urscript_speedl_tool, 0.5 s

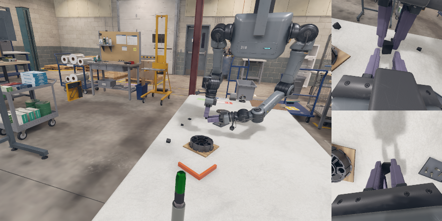R 285 426 1120, -8 100 2, 30 1 95, 20. L 309 455 1114, -91 27 30, 31 -1 95, 31. Base. Camera 549, 1 34 94, 100 -4 0

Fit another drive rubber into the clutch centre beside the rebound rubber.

speedl(in_tool([0.013, -0.036, -0.040, 0.01, 0.04, -0.02]), a=5) # right
rq_move(226) # right
speedl(in_tool([0.000, 0.002, -0.068, 0.00, 0.00, 0.00]), a=5) # left
rq_move(170) # left
set_base([0.000, 0.000, 0.000])
